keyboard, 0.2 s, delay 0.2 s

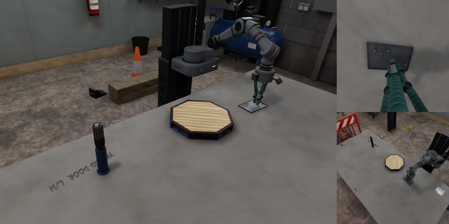R 529 683 1266, 0 100 0, 9 0 100, 12. Base. Camera 715, 2 52 85, 100 -4 0

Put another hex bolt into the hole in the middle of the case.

> d6 f8 s4
